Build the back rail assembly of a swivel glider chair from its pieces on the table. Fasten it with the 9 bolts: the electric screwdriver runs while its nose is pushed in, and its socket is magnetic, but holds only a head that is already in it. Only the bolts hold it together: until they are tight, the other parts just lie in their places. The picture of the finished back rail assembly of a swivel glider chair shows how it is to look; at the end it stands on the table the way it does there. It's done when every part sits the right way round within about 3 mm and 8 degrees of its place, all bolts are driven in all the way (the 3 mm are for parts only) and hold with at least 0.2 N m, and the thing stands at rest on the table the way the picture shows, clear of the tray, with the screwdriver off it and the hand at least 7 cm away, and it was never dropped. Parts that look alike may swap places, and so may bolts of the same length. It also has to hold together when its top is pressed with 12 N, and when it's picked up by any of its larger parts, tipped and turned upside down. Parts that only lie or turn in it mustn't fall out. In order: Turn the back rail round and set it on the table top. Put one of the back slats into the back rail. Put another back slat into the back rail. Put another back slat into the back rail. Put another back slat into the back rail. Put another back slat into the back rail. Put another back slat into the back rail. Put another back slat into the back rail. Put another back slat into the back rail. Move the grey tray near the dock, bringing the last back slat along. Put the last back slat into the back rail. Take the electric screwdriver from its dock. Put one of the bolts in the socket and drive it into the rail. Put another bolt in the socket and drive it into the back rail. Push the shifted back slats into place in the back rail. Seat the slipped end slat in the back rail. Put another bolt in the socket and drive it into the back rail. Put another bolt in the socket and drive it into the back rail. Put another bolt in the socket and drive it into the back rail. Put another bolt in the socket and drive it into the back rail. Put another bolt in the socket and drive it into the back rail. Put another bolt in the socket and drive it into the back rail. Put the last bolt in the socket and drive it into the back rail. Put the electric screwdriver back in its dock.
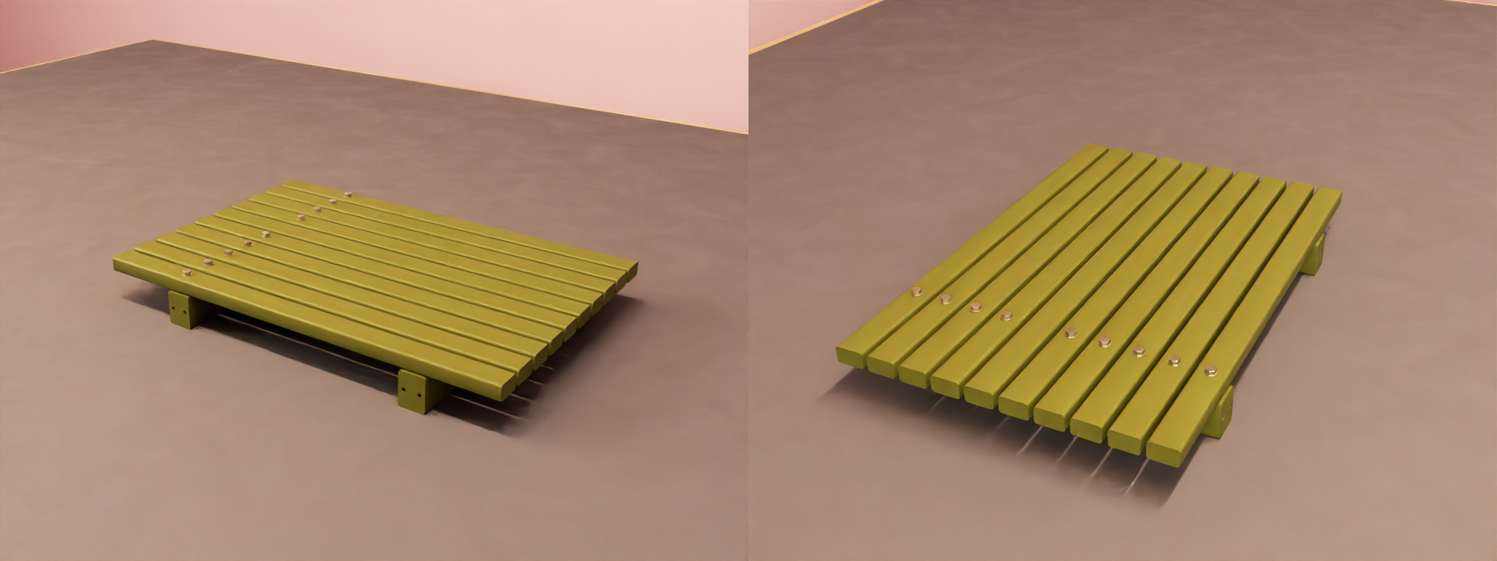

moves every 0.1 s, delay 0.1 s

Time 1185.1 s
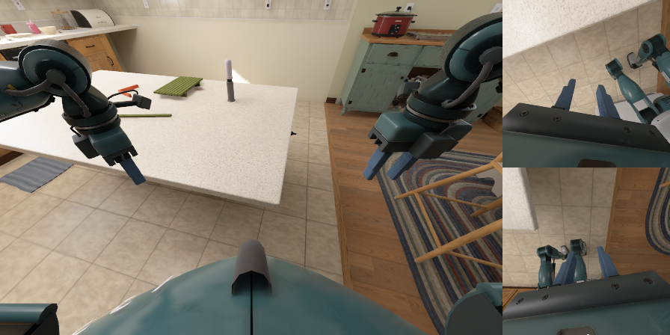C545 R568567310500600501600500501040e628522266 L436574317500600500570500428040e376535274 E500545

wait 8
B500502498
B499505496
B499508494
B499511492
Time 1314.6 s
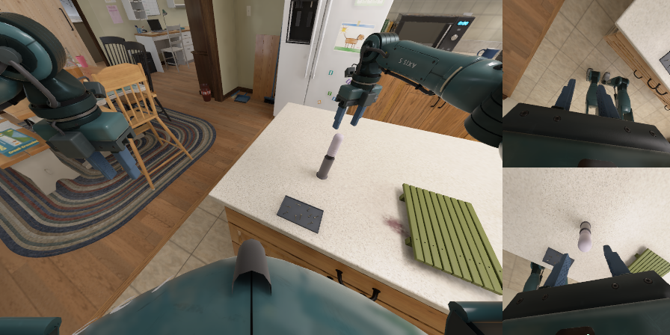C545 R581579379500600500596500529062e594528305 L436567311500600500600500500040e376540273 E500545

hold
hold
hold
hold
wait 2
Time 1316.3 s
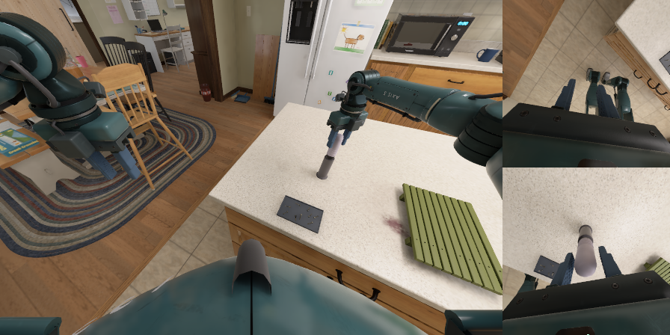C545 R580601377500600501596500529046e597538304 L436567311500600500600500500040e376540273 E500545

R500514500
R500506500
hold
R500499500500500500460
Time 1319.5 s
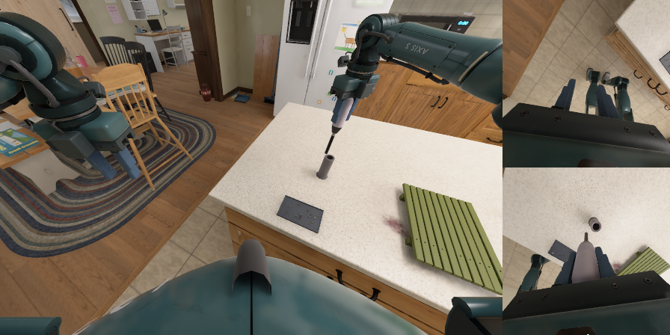C545 R569569370500600501592499538033e598523301 L436567311500600500600500500040e376540274 E500545

R455499469499487501500
R455499470500487500500
R454499470500487500500
R454499470500487500500
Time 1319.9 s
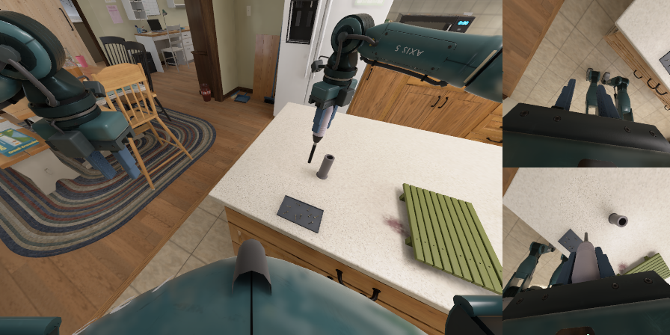C545 R548569356500600501582499558033e599521300 L436567311500600500600500500040e376540274 E500545

R455500470500487500500
R456499471500487501500e485493506
R462498475499489501500
R471498480499492500500
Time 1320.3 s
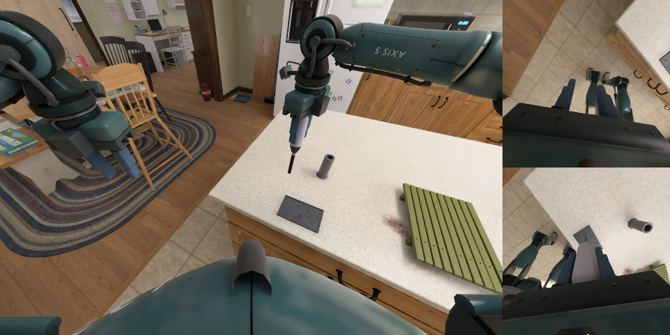C545 R529569344500600501570499572033e593519303 L436567311500600500600500500040e376540274 E500545

R483498488500495500500
R493499495
R499499499
hold
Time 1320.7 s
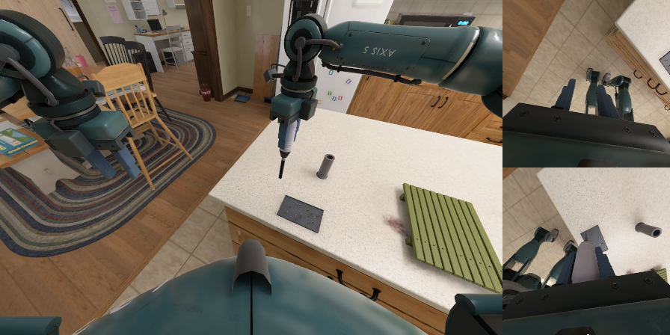C545 R525569340500600501567499575033e591518304 L436566311500600500600500500040e376540274 E500545

hold
hold
B498497492
B495490476
B491482458
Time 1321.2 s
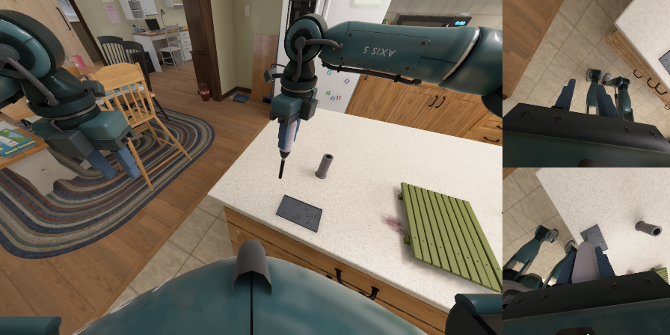C545 R525569340500600501567499575033e591518303 L436567311501600500600499500040e377540273 E500545

B488477445
B487475440
B488477444
B491482456
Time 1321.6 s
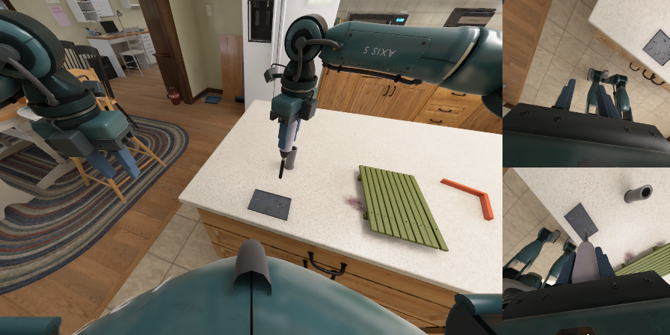C545 R525569340500600501567500575033e587518306 L436566311500600500600500500040e374540271 E500545

B495489474
B498495488
B499493484
B499485467
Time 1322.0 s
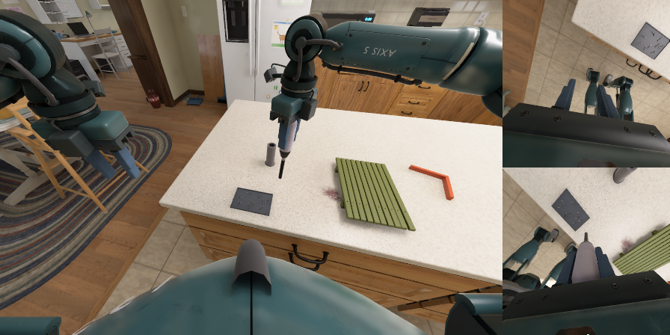C545 R525569340500600501566499575033e591518304 L436567311500600500600500500040e376540273 E500545

B498477450
B497472442
B497472442
B497476450
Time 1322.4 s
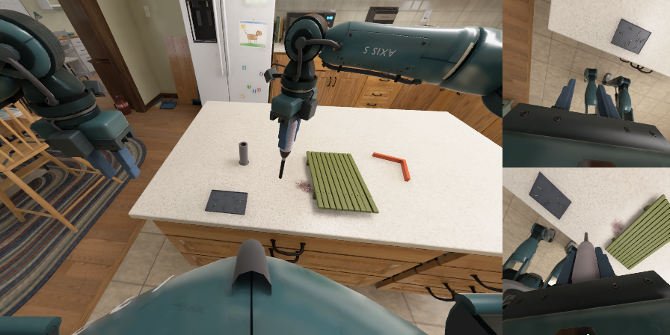C545 R525569340500600501567500575033e587518305 L436567311500600500600500500040e373540271 E500545

B498484465
B499493484
hold
hold
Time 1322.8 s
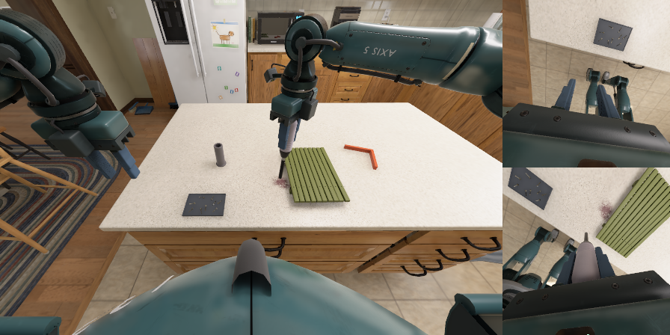C545 R525569340499600501567500575033e590518304 L436566311500600500600500500040e376540274 E500545

hold
hold
hold
hold
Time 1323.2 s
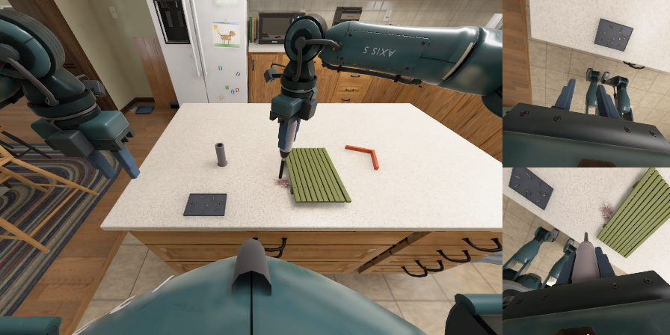C545 R525569340500600501567499575033e591518304 L436567311500600500600500500040e376540274 E500545

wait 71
L500502501500502500503
L502511504500508500500e500500500
L504522509500514500491
L506533514500521500500e502507504
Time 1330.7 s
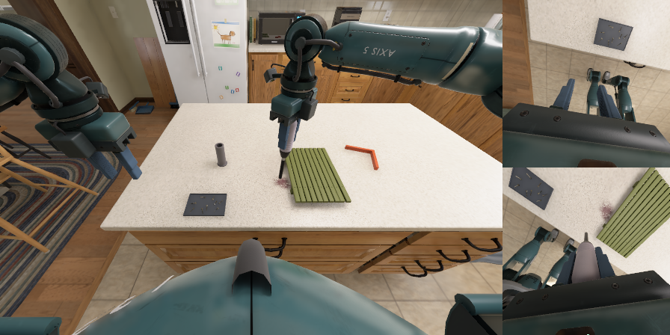C545 R525569340500600501567499575033e591518304 L436570312500600500600500492041e376541274 E500545

L507541518500527500491
L507543519500530500500
L506544519501530500496
L506545519501530500500
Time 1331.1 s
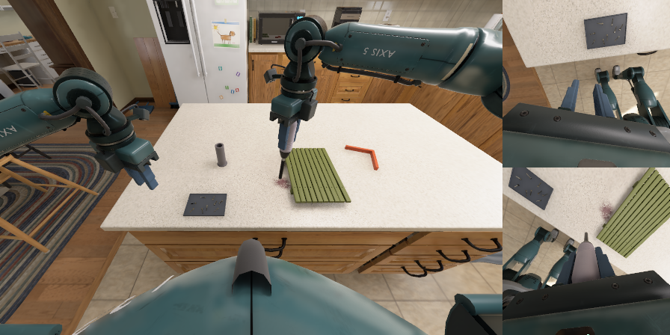C545 R525569340500600501567499575033e591518304 L439587319500600499589500454024e379547277 E500545

L506545519500530500495
L506546519500530500500
L505545519501530499495
L505545520501530499500
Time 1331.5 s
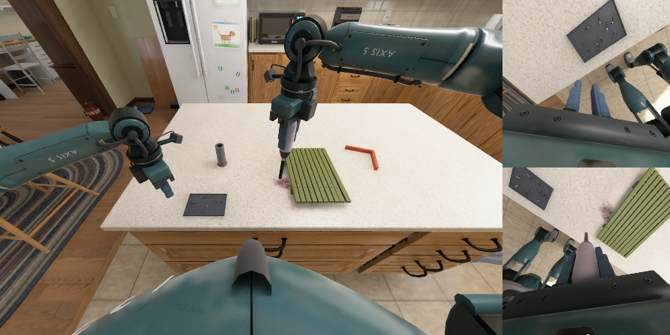C545 R525569340500600501567499575033e591518304 L441604326500600499565500424019e382553281 E500545

L505545521501530500500e513513513
L506544520501529500500
L505539519501527500500
L505531515500522500500
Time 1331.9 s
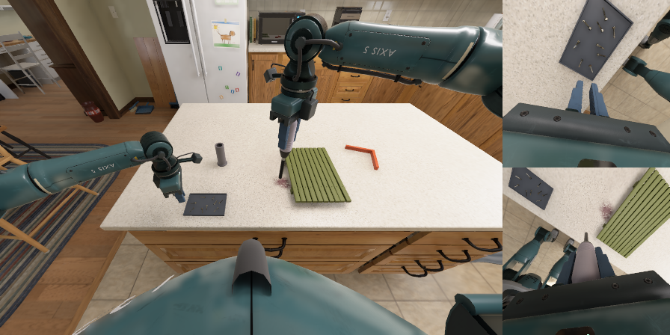C545 R525568340500600501567499575033e591518303 L444623335500600500526500403014e387558286 E500545

L504521510500515500500
L502510505501508500500
L501503502
L500500500
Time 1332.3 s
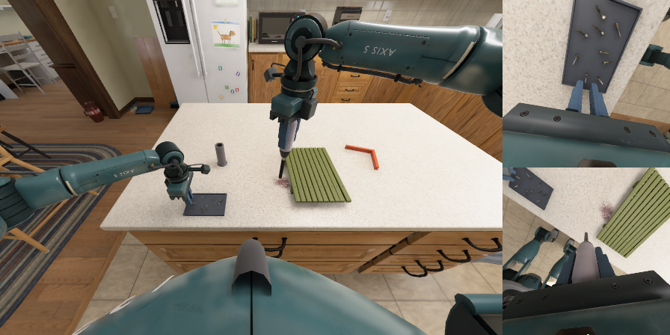C545 R525568340500600501567499575033e591518303 L445633340500600500502500400014e392562289 E500545

hold
hold
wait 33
L500500500500500500495
L500504499500496500500
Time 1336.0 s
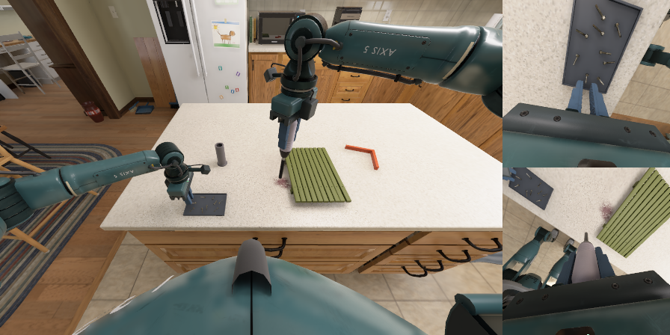C545 R525568340500600501567499575033e591518304 L445633340500600500502500400011e392562289 E500545

L501508499499492499500
L501510499499493499500
L501509500500497500500
L500506500
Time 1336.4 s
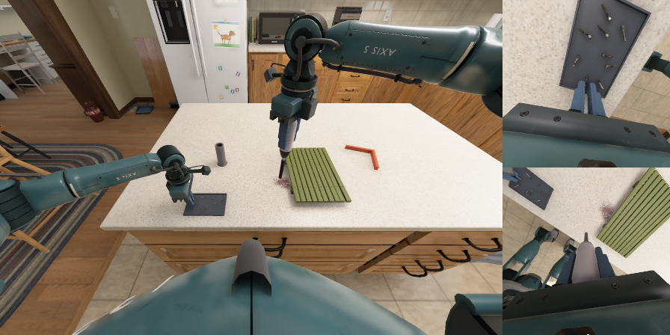C545 R525568340500600501567499575033e591518303 L446636339500600499510499401008e392564289 E500545

hold
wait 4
L500501500
L500502500
L500503500
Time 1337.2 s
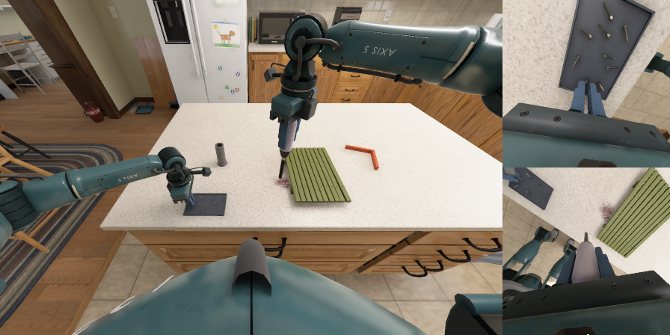C545 R525568340500600501567499575033e591518304 L446638339500600500510500401008e393565289 E500545

L500503500
L500503500
L500503500
L500500500
hold
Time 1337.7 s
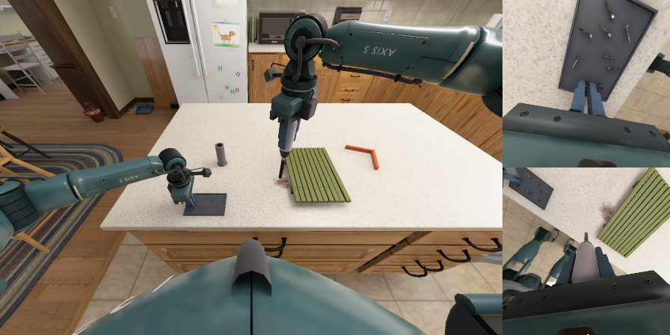C545 R525568340500600501567499575033e591518304 L446639340500600500510500401007e393565289 E500545

hold
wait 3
L500500500500500500493
hold
hold
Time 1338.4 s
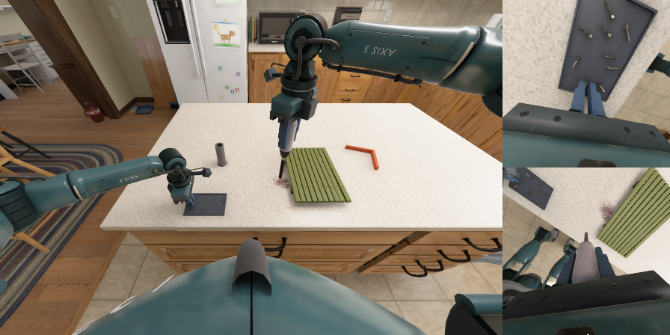C545 R525568340500600501567499575033e591518304 L446639339500600500510500401003e393565289 E500545

hold
hold
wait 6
R500503500 L501492500500500499500
R500508500 L504481501500500498500
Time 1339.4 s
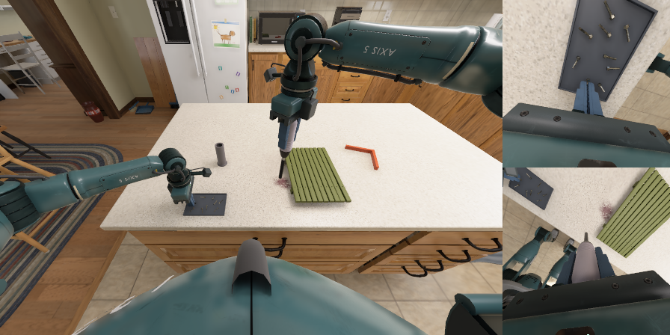C545 R525568340500600501567499575033e591518304 L446639339500600500510499401002e393565289 E500545

R500511500 L520478501501500491500
R501510501499500500500 L540481500501501481500
R501506501 L552487500501502473500
R500502500 L557490500501503470500
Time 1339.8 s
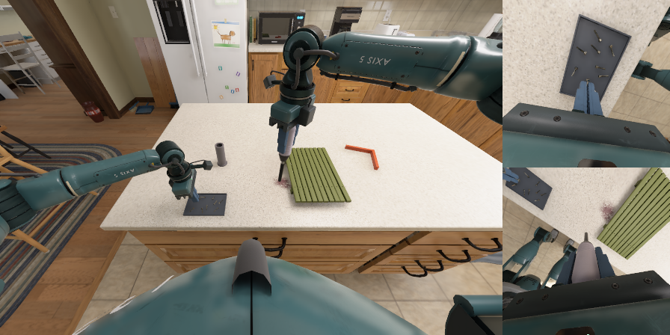C545 R525573341500600500567500575033e591520304 L454631340514599500509499400002e392564289 E500545

L558491501501502469500
L558491501501502469500
L559491501501502469500
L559491502501502469500
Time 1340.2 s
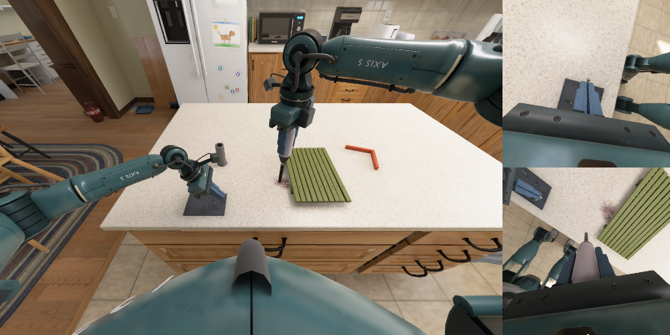C545 R525573341500600500567500575033e591520304 L482626340560580500504497400002e397574287 E500545

L558490502502502469500
L557490502502502469500
L555489501501502470500
L554488501501502470500
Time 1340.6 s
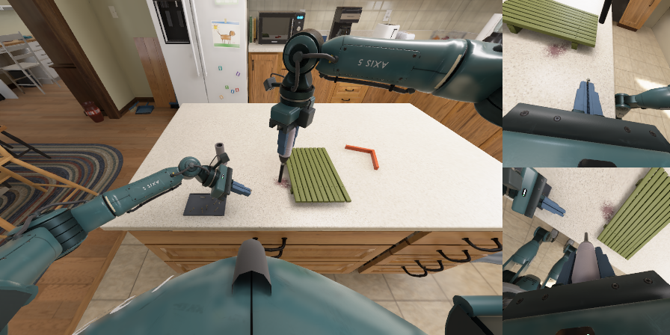C545 R525573341500600500567500575033e591520304 L507621341589546498499498400002e410590286 E500545

L546489501501501474500
L535492500501501481500
L520495500501500489500
hold
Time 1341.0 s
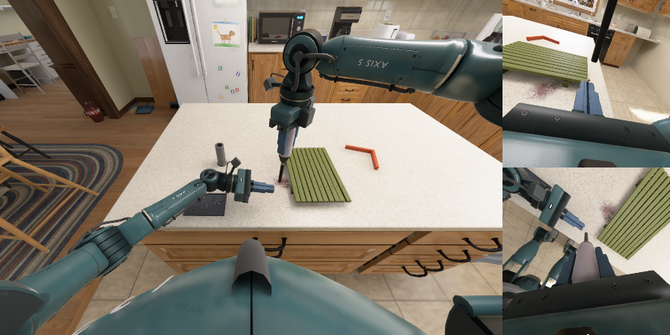C545 R525573341500600500567500575033e591520304 L524617341599514497497500400002e425599284 E500545

hold
hold
hold
hold
hold
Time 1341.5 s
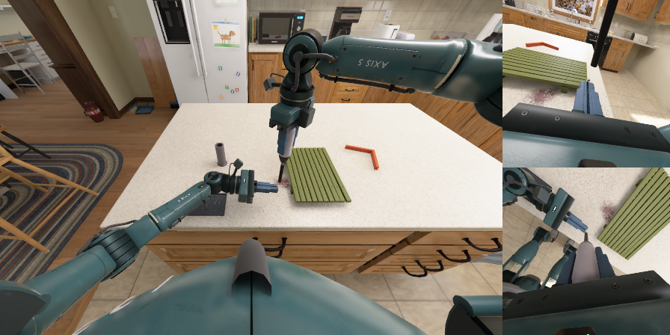C545 R525573341500600500567500575033e591520304 L525617341599512497497500400002e425600283 E500545

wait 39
R500499500500509500500
R499499501500524500500
R498499501501538500500
R498500500501546500500
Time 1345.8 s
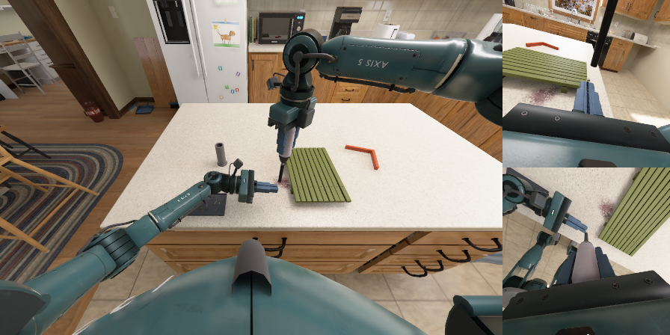C545 R525573341500600500582500557033e590520304 L525617341599512497497500400002e425600283 E500545

R499500499500549500500
R499499499500550500500e498491498
R498499500500551500500
R498499500500550500500
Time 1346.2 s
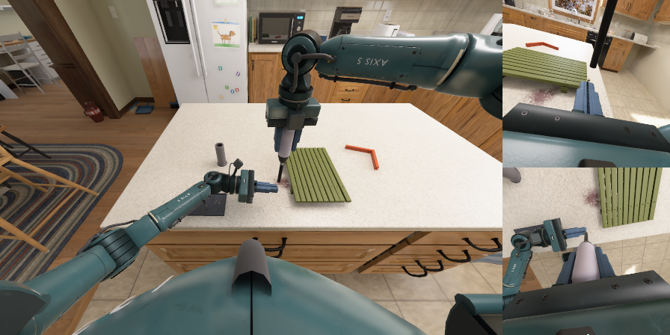C545 R524574341500600501600500497033e590518304 L525617341599512497497500400002e425600283 E500545

R499500500500547500500
R499499500500541500500
R499499500500528500500
R500499500500513500500
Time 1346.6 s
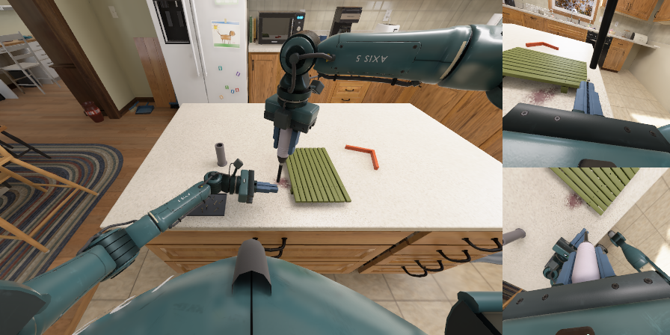C545 R524574341500600501572500430033e589515303 L525617341599512497497500400002e425600283 E500545

hold
hold
hold
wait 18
R500501500
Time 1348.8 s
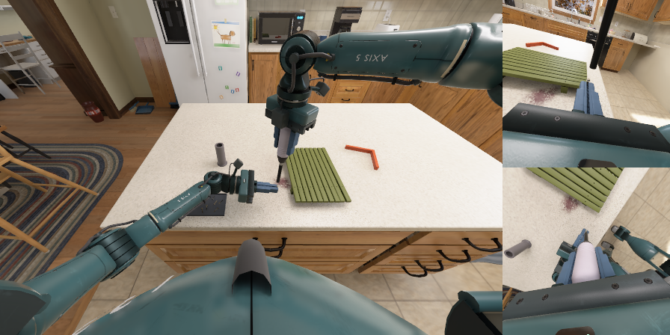C545 R524574341500600501567500426033e589515303 L525617341599512497497500400002e425600283 E500545

R501505501
R501509501
R501509500
R500508500
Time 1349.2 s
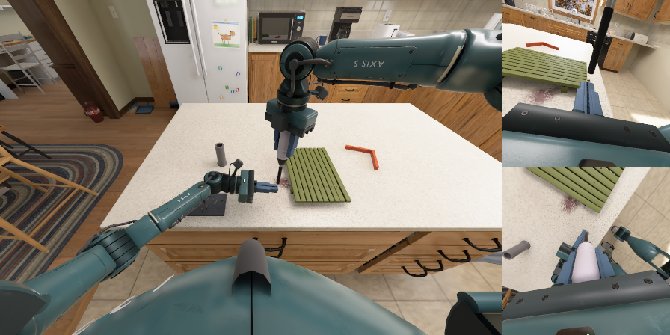C545 R524577341500600501567500426033e589516304 L525617341599512497497500400002e425600283 E500545

R500506500
R500504500500498500500
R501501500500495500500
R501500500500490500500e501498499
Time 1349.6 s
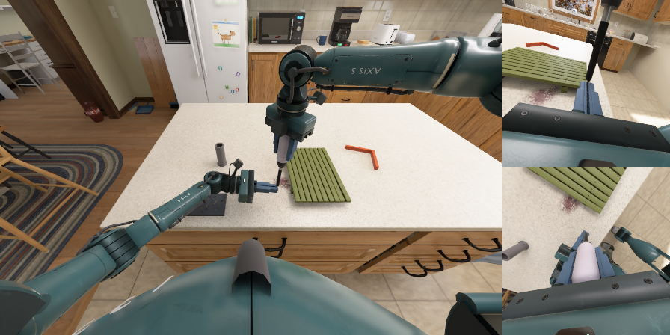C545 R524579341500600501569500428033e589517304 L525617341599512497497500400002e425600283 E500545

R500499500500485500500
R499499500500480500500
R499500500501475500500
R500501499501472500500
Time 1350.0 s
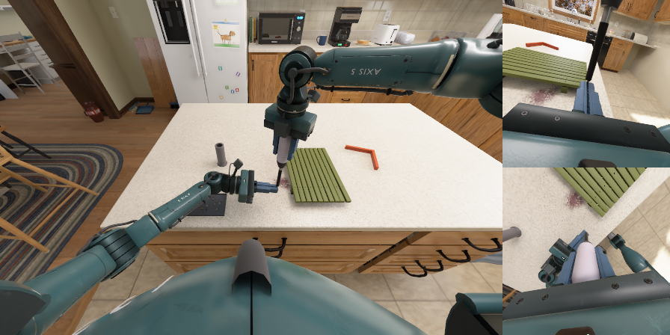C545 R524580341500600501587500451033e589518304 L525617341599512497497500400002e425600283 E500545

R500500499500470500500
R501500500500468500500
R500500501500467501500
R500500501500467501500
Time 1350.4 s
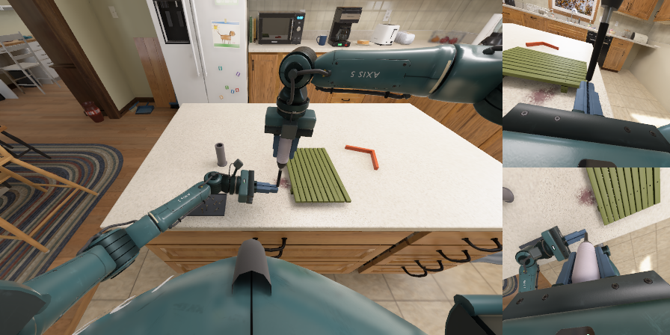C545 R524580341500600501599500490033e590520304 L525617341599513497497500400002e425600283 E500545

R499500501500467500500
R500500500501467500500
R500501500501468500500
R500501500501467501500e501502500
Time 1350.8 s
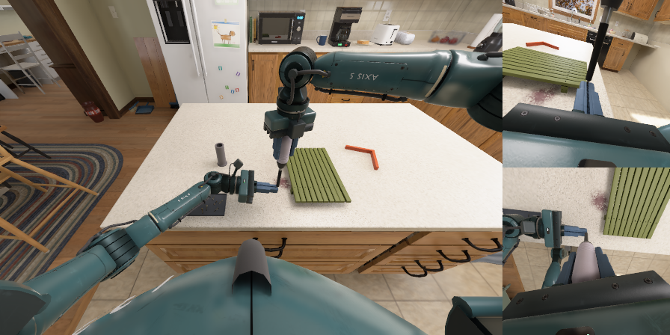C545 R524580341500600500590500543033e590522305 L525617341599512497497500400002e425600283 E500545

R500500500500467500500
R500500500500480500500
R500500500500502501500
R501500500500513501500
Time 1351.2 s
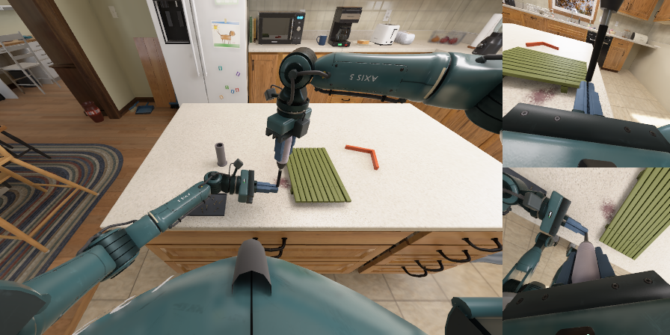C545 R524580341500600500574500567033e590523305 L525617341599513497497500400002e425600283 E500545

hold
hold
L500499500500500499500
hold
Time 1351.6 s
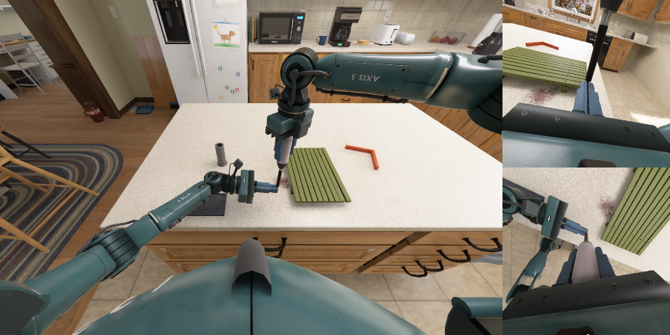C545 R524580341499600500581501559033e591523305 L525617341599512497497500400001e425600283 E500545

hold
hold
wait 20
L500500500500500500515
R499501500 L500500500500500500506
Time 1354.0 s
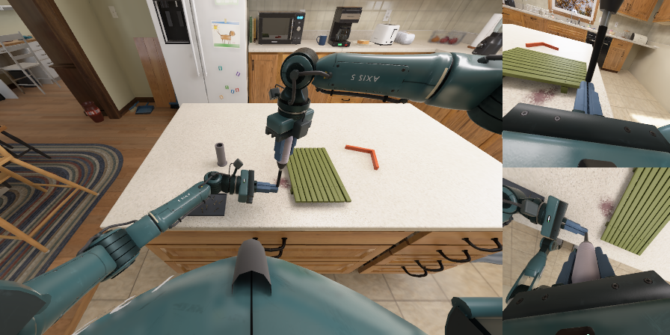C545 R524580341499600500581501559033e591523305 L525617341599512497497500400001e425600283 E500545

R499502500
R499502500
L500500499500500500506
hold
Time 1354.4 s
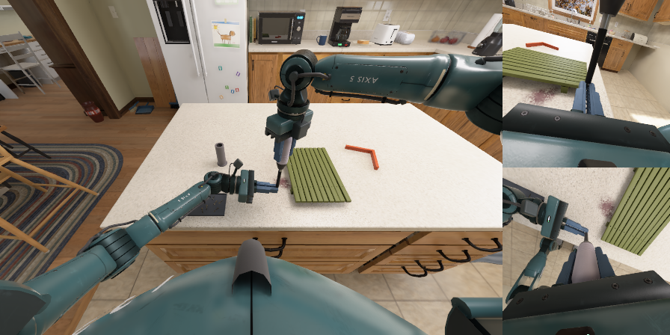C545 R524581341499600500581501559033e591523305 L525617341599512497497500400004e425600283 E500545

hold
hold
R500499500
R500492500
R500484500501501500500
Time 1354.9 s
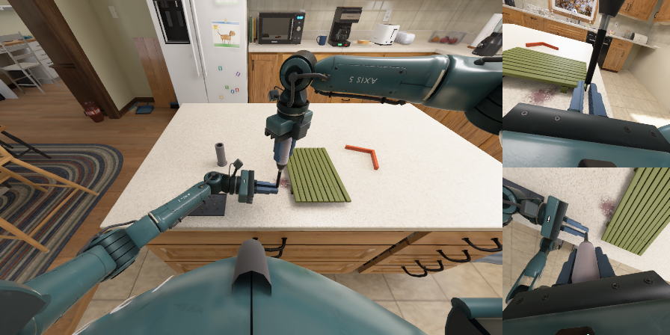C545 R524581341499600500581501559033e591523305 L525617341599512497497500400010e425600283 E500545

R506480502501503500500 L491499501500501501500
R514483503500506500500 L480499501499501502500
R525492505500510500500 L472503497494505510500
R534502507500513500500 L468509492489510520505
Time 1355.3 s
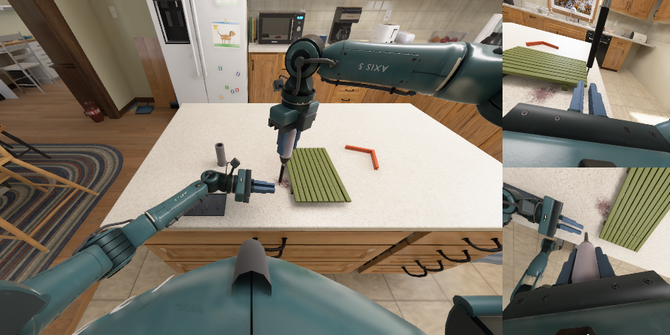C545 R528574342499600501584501554033e594521302 L519617341599515495496498400010e420597284 E500545

R539509509500515500500 L465512490486510528500
R540512510500515500500 L463515489485507532500
R539511510500515499500e519504488 L463514490486502535497
R539510510500516499500 L464513492488498536500
